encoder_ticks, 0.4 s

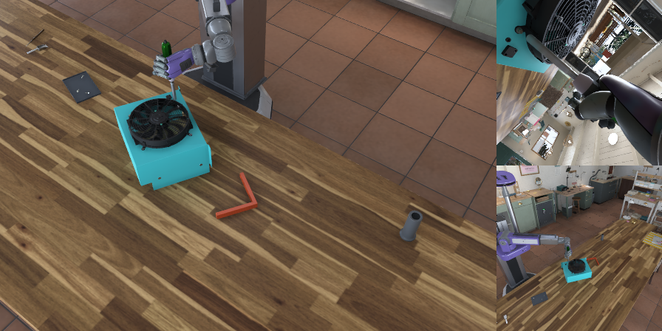R joints -48 85 170 -82 -89 3, 631 307 282, 19 -98 -9, 97 20 -12, 0, tips 35 65 102, 19 32 74, 5 29 74, -8 26 68, -19 28 64. Torso joints 650. Base. Camera 1497 1298 1344, -52 -37 -77, -59 81 0
1506,3011,170,1117,1040,2081,0,35,65,102,19,32,74,5,29,74,-8,26,68,-19,28,64,650,0,0,2048

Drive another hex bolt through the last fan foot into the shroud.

1529,3041,152,1187,1010,2138,0,34,66,101,19,32,73,5,29,74,-9,26,68,-18,29,55,650,0,0,2048
